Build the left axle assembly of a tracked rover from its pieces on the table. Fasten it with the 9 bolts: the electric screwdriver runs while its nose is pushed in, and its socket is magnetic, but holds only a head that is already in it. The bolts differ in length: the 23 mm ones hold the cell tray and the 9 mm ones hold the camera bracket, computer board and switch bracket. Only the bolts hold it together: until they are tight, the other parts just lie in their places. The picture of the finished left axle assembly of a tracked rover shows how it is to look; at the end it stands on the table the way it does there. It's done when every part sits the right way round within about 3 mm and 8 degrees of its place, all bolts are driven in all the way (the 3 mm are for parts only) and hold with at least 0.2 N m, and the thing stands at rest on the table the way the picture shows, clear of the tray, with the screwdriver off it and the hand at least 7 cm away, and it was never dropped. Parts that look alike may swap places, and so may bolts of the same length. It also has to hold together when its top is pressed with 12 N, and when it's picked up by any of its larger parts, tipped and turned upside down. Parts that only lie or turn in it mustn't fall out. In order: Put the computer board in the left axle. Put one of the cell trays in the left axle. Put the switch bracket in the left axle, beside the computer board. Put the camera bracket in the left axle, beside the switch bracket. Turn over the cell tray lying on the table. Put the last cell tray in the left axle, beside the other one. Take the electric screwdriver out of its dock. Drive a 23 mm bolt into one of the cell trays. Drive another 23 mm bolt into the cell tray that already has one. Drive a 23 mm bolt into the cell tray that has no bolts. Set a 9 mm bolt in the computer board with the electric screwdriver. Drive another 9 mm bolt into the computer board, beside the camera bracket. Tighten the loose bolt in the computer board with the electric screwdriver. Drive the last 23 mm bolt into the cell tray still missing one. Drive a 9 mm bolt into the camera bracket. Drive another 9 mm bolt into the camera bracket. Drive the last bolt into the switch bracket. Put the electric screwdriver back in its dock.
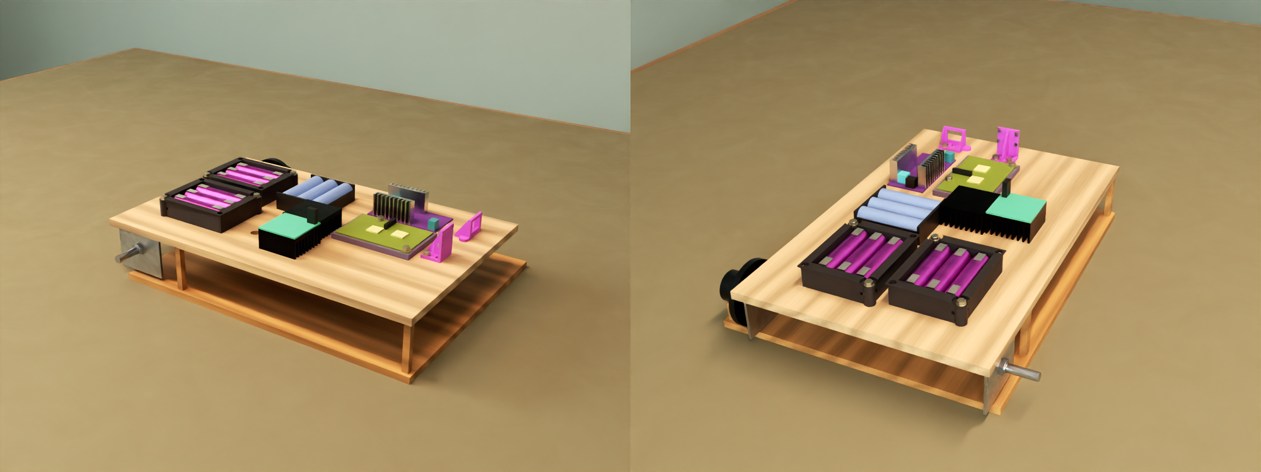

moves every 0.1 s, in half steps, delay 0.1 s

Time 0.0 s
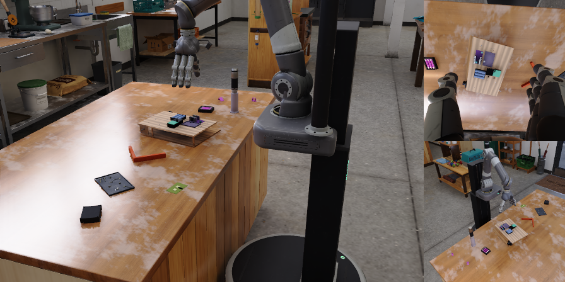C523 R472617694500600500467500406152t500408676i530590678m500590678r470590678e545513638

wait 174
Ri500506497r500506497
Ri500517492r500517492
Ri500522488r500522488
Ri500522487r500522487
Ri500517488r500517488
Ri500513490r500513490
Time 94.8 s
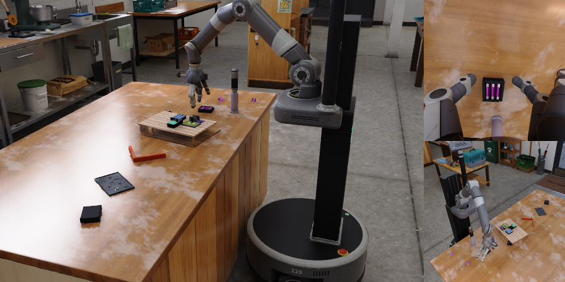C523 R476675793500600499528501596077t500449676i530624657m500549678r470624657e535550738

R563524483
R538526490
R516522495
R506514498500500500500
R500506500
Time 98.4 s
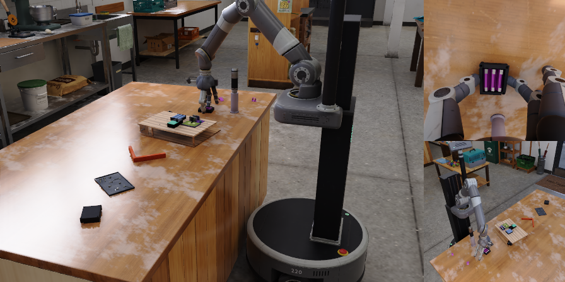C523 R487682790499600500528501596053t500458676i530604673m500535678r470604673e539546738

Ri500497501r500497501
Ri500496502r500496502
Ri500496502r500496502
Ri500496501r500497501
hold
Rr500498501
hold
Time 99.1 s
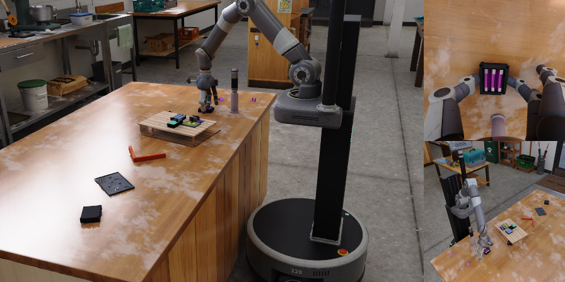C523 R487682790499600500528501596053t500458676i530594676m500535678r470595676e539546738

hold
Rr500499500
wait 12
R500494500
R500488498
R500474496500496500500
R496462494500492500500
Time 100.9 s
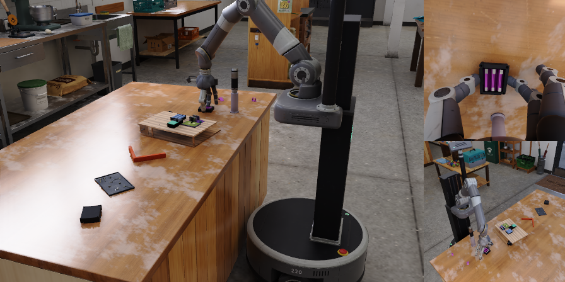C523 R487680790499600500528501596053t500458676i530594676m500535678r470594676e539545738

R491454488500484500500
R485452481500476500500
R481454475500468500500
R477460473500464500500
R479466471500464498500
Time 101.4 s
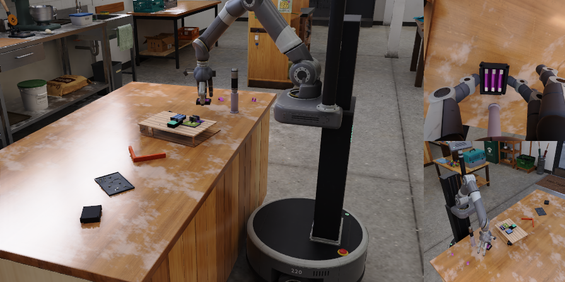C523 R484668785499600500506500600053t500458676i530595676m500535678r470594676e544540734

R479468473500464498500
R479472473500464500500
R479474473500464500500
R479476473498464500500
R479480475498464500500
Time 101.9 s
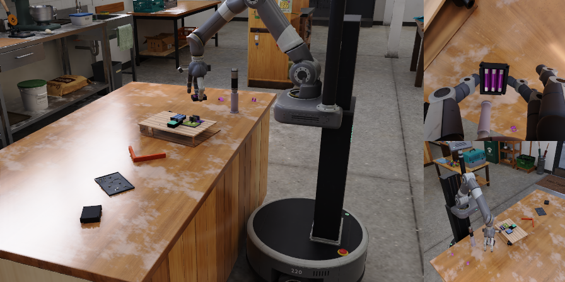C523 R477661777499600500471500596053t500458676i530595676m500535678r470594676e547537731

R481486475500464500500
R481490473500464500500
R479490471500464500500
R479490473500464500500
R479492471500464500500
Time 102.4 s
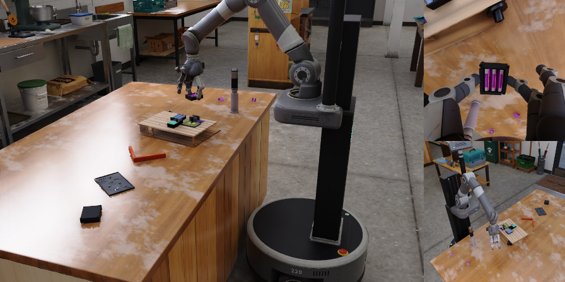C523 R471657770500600500440500580053t500458676i530595676m500535678r470594676e547537730

R481496471500464500500
R479500473500464500500
R479500473498464500500
R479498473498464500500
R481496473500464500500
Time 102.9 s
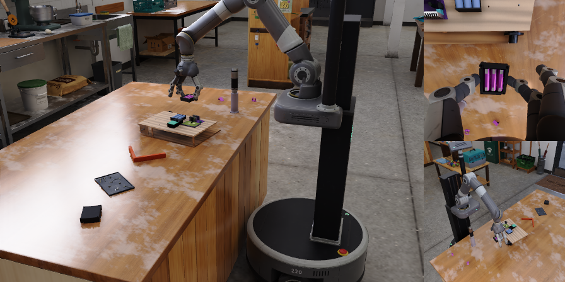C523 R465657762500600499416500554053t500458676i530595676m500535678r470594676e545538730

R481498473500464500500
R479498471500464502500
R479498473500464502500
R479498471500464500500
R479498473500464500500
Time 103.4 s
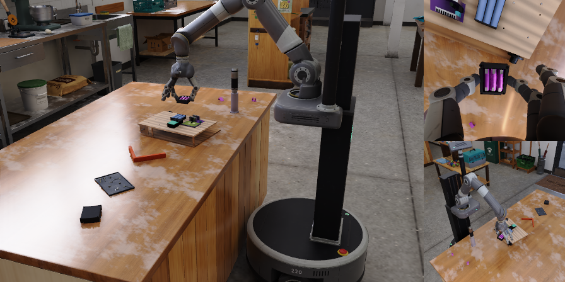C523 R460657754500600499402500522053t500458676i530595676m500535678r470594676e544539730

R479498473500464500500
R481498473500464500500
R479500473500464500500
R477502473500464500500
R479502473500464500500
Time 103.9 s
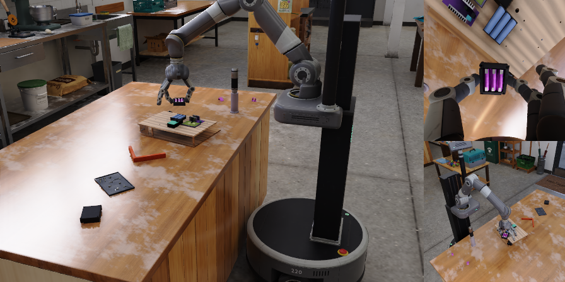C523 R454657746500600499401500486053t500458676i530595676m500535678r470594676e540541730

R481502475500464500500
R479502475500464502500
R479502475500464502500
R481500471500464500500
R481500471500464500500
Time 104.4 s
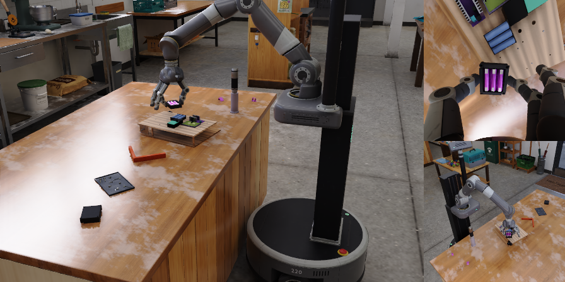C523 R448658739500600500412500453053t500458676i530595676m500535678r470594676e537544730

R479500471498464500500
R479498473500464500500
R481498473500464500500
R481498473500464500500
R483502477500468500500
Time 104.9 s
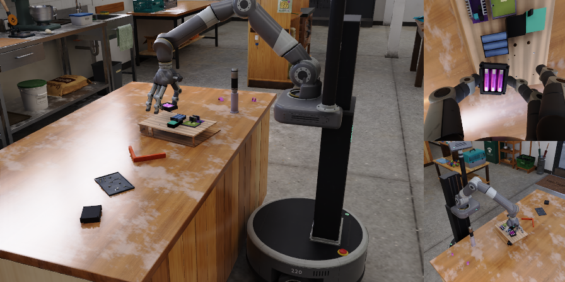C523 R443658731501600499434500425053t500458676i530595676m500535678r470594676e533548730

R485510483500474502500
R489518488500482500500
R494524494500492500500
R498528496
R500520500
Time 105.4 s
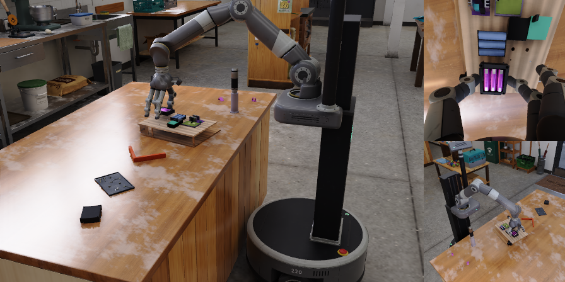C523 R440664727501600500448500415053t500458676i530595676m500535678r470594676e529552730

R500508502
hold
hold
R500498500500498500500
hold
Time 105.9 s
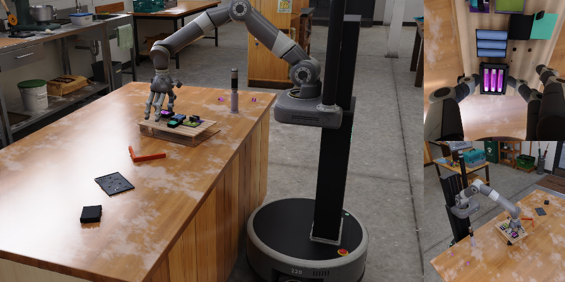C523 R439666727500600500448500415053t500458676i530595676m500535678r470594676e528553730

hold
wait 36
R500500500
R500506500500500498500
R500508502
R500508502502502498500
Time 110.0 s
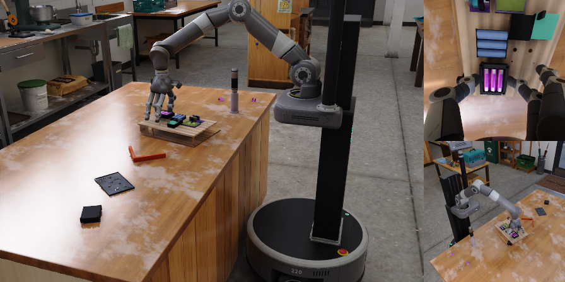C523 R439667727502600499448500414053t500458676i530595676m500535678r470594676e528554730

R500504502
R500500500500500500500
R500498500
hold
hold
hold
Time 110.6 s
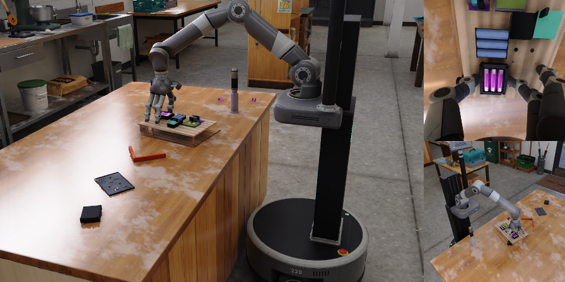C523 R439668727502600500448501415053t500458676i530595676m500535678r470594676e527555730

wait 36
R500500500t500505499m500494499
Rt500501500m500498500
Rt500499500m500501500
Rt500497500m500502500
Rt500496500m500503500
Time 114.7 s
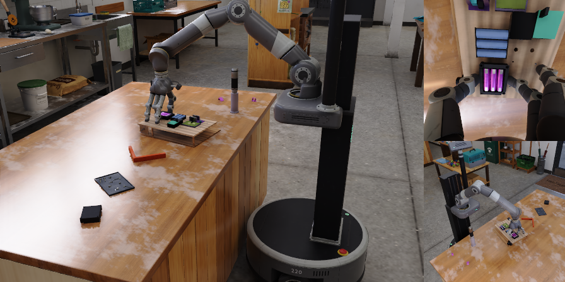C523 R439668727502600500448501415057t500457676i530595676m500536678r470594676e527555730

Rt500495500i500502499m500505500r500502499
Rt500495500i500514493m500508500r500515492
Rt500498500i500517491r500517491
Ri500520488r500517490
Ri500517488m500502500r500515489
Ri500512491r500513490
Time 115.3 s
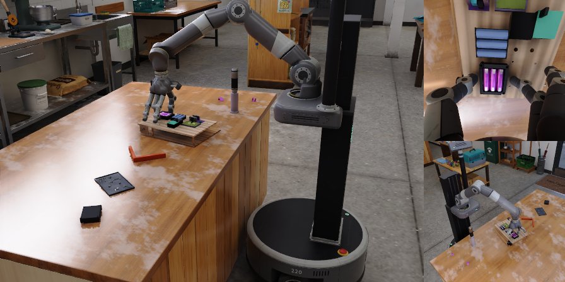C523 R439668727502600500448501415069t500452676i530611667m500544678r470610668e527555730

Ri500507494r500510492
Ri500504497
hold
hold
hold
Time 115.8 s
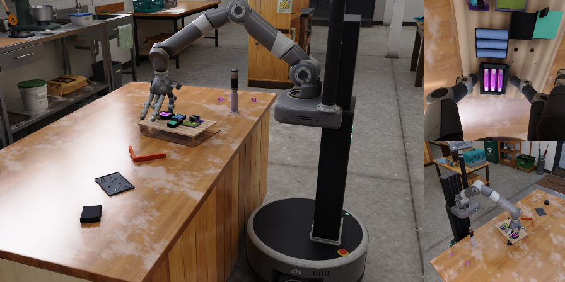C523 R439668727502600500448501415069t500452676i530625657m500545678r470624657e527555730

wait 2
R502494500
R502488500
R500474502
R498464502
R500464500
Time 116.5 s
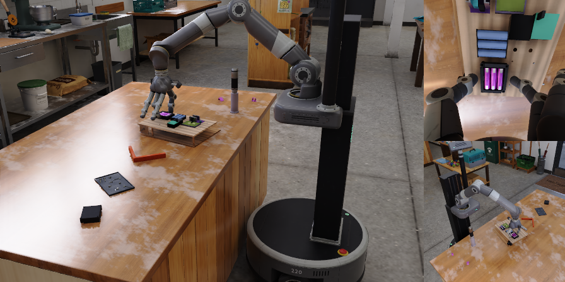C523 R439665727502600500448501415069t500452676i530625657m500545678r470624657e528553730

R500472498
R500484500
R500494500
hold
hold
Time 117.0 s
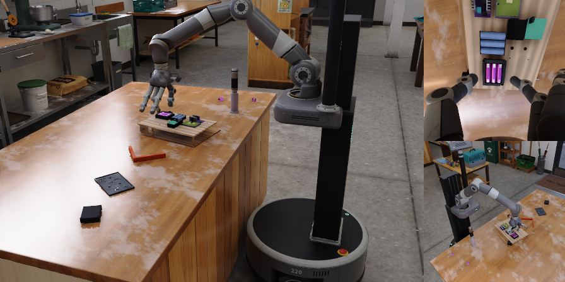C523 R439659727502600500448501415069t500452676i530625657m500545678r470624657e529551729

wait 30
Rt500501500m500499500
R500502500t500509500m500491500
R500504500t500512500m500488500
R500508500t500512500m500488500
R500508500t500512500m500488500
R500510502t500512500m500488500
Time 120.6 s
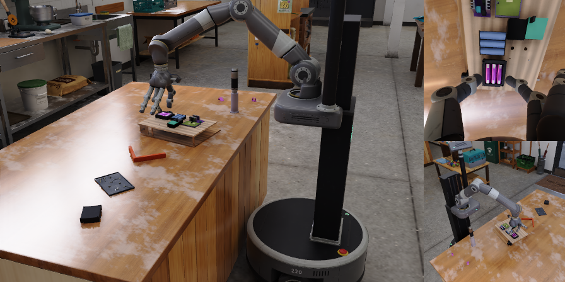C523 R439660727502600500448501415047t500463676i530625657m500533678r470624657e529552729

R500512502t500501500m500498500
R500514502t500509498i500498502m500487496r500497502
R500512502t500518494i500495504m500473489r500493505
R500510500t500528489i500492507m500461481r500492506
R500508500t500525490i500492506m500468484r500492506
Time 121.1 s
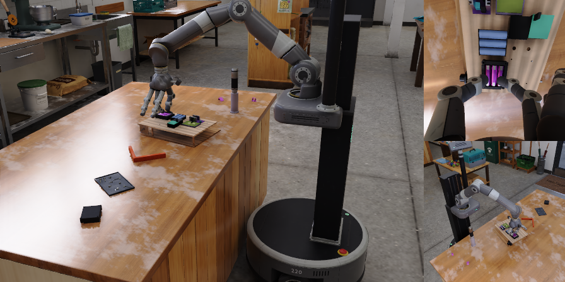C523 R439663728502600500448501415006t500480673i530621660m500509672r470619661e528553729

R500502500t500492504i500505496m500520509r500507495
R500494500t500491505m500519510
R500486500t500484504m500526508r500507494
R500482500t500479502m500525503r500502498
R500480500t500474501i500502498m500526501
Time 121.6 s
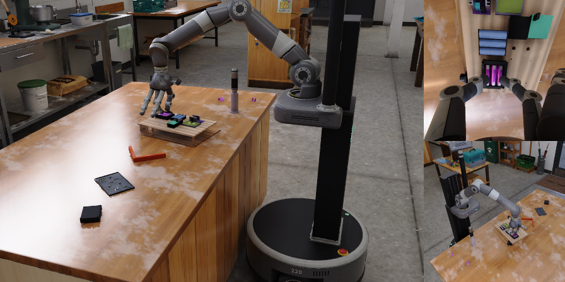C523 R439662727502600500448501415026t500474675i530623659m500524678r470624658e528553729

R502480500t500476500m500523500
R502482500t500484500
R500484500i500503497
R500490500
hold
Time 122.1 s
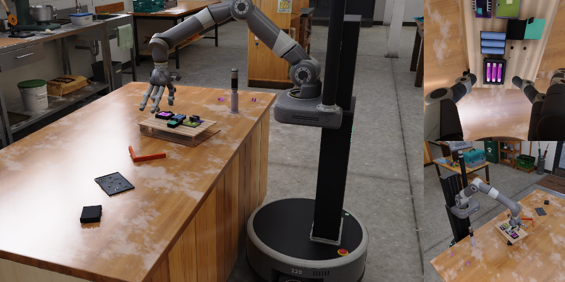C523 R439657728502600500448501415078t500448676i530623659m500550678r470625657e530551729

hold
R500500500
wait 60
Rt500502500i500502498m500498500
R502494502t500504500m500494500r500499501
R506486506500502500500t500510499i500499501m500485498r500494505
R515464513500504500500t500501500i500504496m500499500r500501500
R525442523500506500500i500504496m500504500
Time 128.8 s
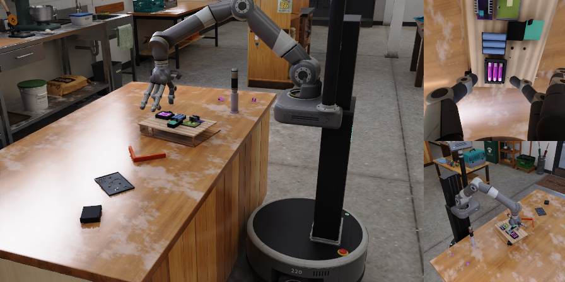C523 R440655728502600500447501415065t500453676i530621660m500541677r470622659e531550729

R532424531500508500500
R534416534500508500500i500504496r500501499
R538414536500510500500i500503497
R544416536500510498500t500502500m500498500
R548420540500510498500t500504500i500503498m500494500r500499501
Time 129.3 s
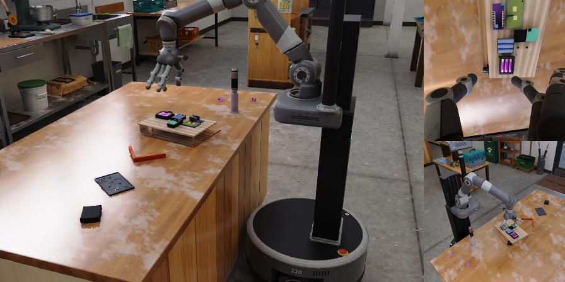C523 R450633737501600500441500420074t500450676i530621660m500548678r470625657e543539729

R548426544500512498500t500511499i500500499m500484498r500494505
R550428546500512498500t500518497i500496503m500474495r500493506
R550430546500512498500t500502500i500503497m500500501r500502499
R556438547500514498500m500509502
R565448553500516498500
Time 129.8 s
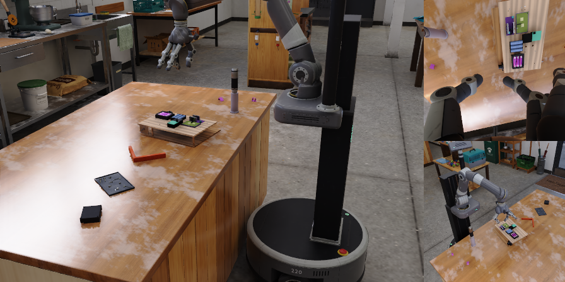C523 R463613749501600500432500426047t500462675i530621660m500532677r470622660e557531728

R569456557500516498500
R569462559500516498500t500502500m500498500
R569472561500516498500t500505499i500499501m500493499r500499501
R571482563500516498500t500512498i500495504m500482496r500495504
R575490564500518498500t500519496i500493506m500472492r500493506
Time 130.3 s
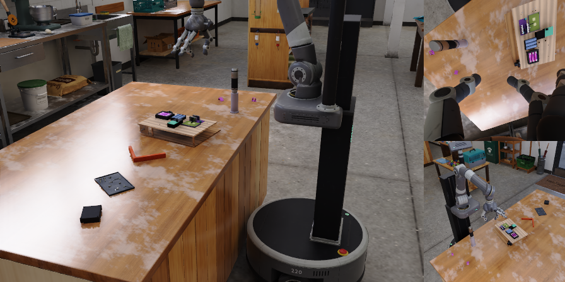C523 R482603765501600500422500438053t500460675i530624657m500536677r470624658e571525726

R575496564500518500500t500501501i500502499m500501502r500502498
R575498564500518500500t500496502r500504496
R577498564500518498500m500515504
R577500564500518498500m500506501
R575502564500518500500t500501500m500501500
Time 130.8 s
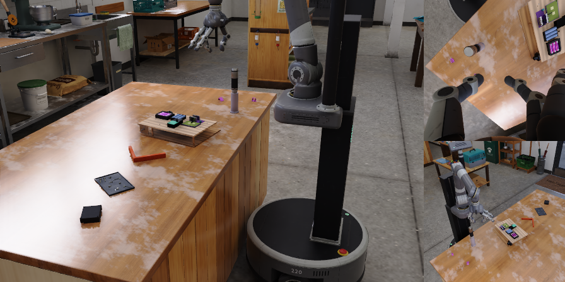C523 R503602783500600499412500452045t500464676i530624658m500533678r470624657e580522724

R573514561500516500500t500501500m500499500
R571526559502516498500
R569536559502516498500
R565544559500516500500
R561556555500516500500
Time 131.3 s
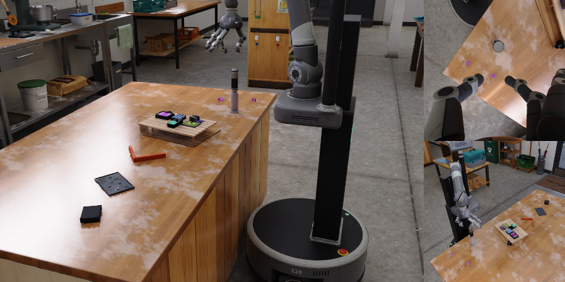C523 R523608800500600499406500467045t500465676i530624658m500533678r470624657e584522725

R557564551502514500500
R552570546502512500500
R550572544502512500500
R548578544502510500500
R544582538500510500500e498514542
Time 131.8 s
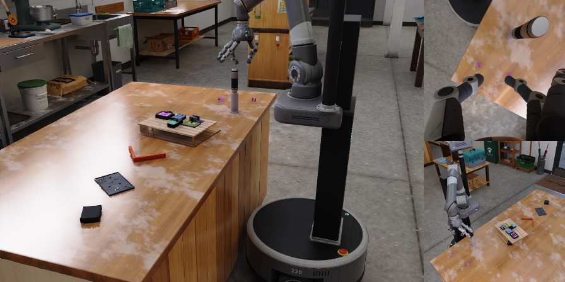C523 R538627814500600499402500479045t500465676i530624658m500533678r470624657e583523732

R540582534500510500500
R537584530502508500500
R533586528502508500500
R535586528502508500500
R531582529502506502500
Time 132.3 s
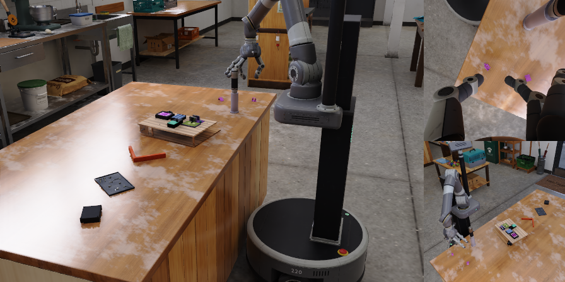C523 R548651823501600499401501488045t500465676i530624658m500533678r470624657e581529745

R527572523502506502500
R519552515502504500500
R510530510502502500500
R504512504
hold
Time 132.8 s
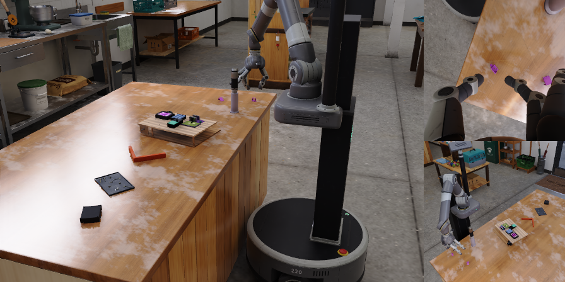C523 R554666828500600499400500492045t500465676i530624658m500533678r470624657e579534756

hold
hold
hold
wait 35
R500500500500502500500t500503500m500496500
R500502500500508500500t500507498i500499500m500490497r500499502
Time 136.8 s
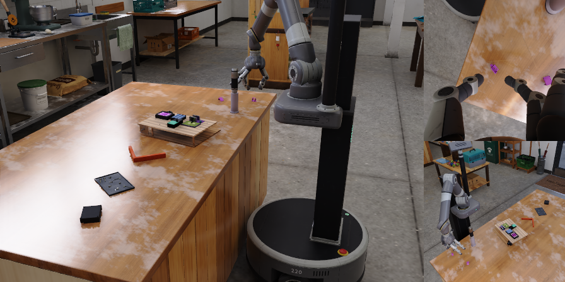C523 R554666828500600500400500492045t500465676i530624658m500533678r470624657e579534756

R500506502500514500500t500516495i500497503m500476492r500496504
R500512502500522500500t500523492i500493506m500467487r500493506
R500514502500530500500t500497502i500505496m500507503r500501499
R500516502500534500500t500490504
R500516502500534500500i500505496
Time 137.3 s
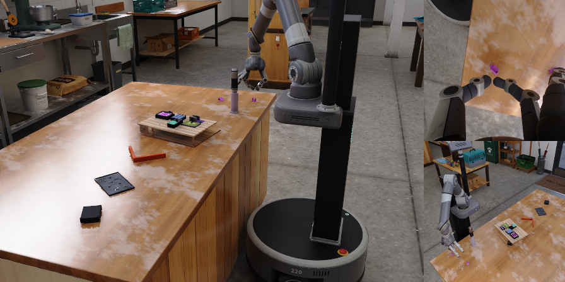C523 R554668829500600500401500512013t500478673i530620661m500514674r470621660e577535757

R500516502500532500500i500504496m500509502
R500516502500532500500i500502498
R500516502500534500500
R500518500500534500500
R500518500502532500500
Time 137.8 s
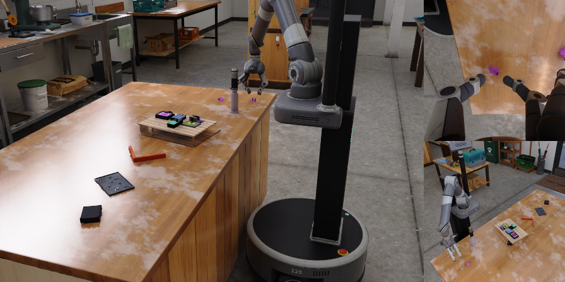C523 R554673829500600499410500544037t500469676i530625657m500529678r470624657e574537759

R500516500502532500500
R500516502500532500500
R500518502500530500500
R502522500500522500500
R502522498500512500500
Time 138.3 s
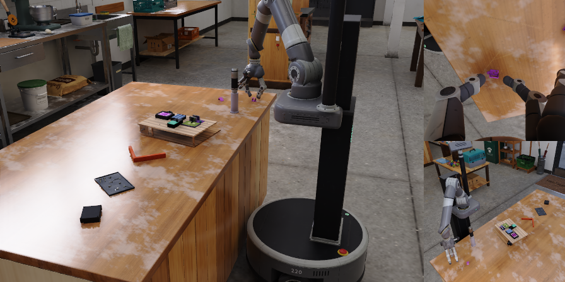C523 R554678830500600500427500568037t500469676i530625657m500529678r470624657e570540760

R502518500
R500510502
R500504500
hold
R500500500
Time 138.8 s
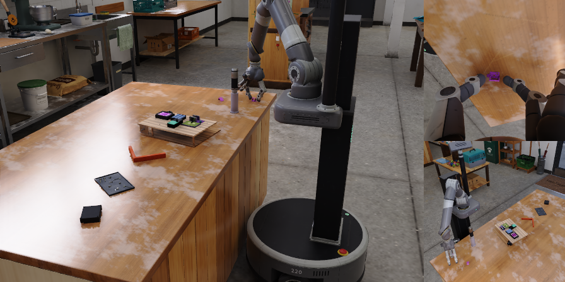C523 R554681830500600499429501571037t500469676i530625657m500529678r470624657e569542762

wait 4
Rt500501500
Rt500505500m500495500
hold
Rt500505500
Rt500505500m500495500
Rt500505500m500495500
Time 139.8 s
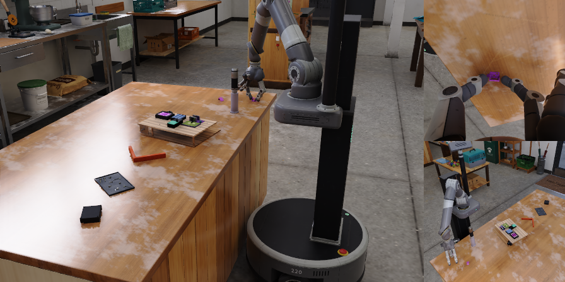C523 R554681830500600500429500570027t500474676i530625657m500524678r470624657e569542762

Rt500505500
Rt500505500m500495500
Rt500501500m500499500
Rt500502499i500497503m500495498r500497503
Ri500493506r500493506
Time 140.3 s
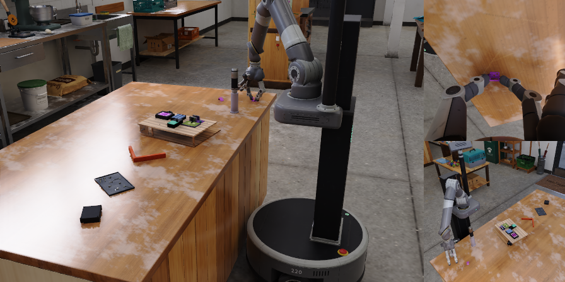C523 R554681830500600500429500570019t500478676i530625657m500521678r470624657e569542762

Rt500504499m500494499
Rm500495499r500495504
Ri500496503r500495504
Ri500495503r500495504
Ri500495503
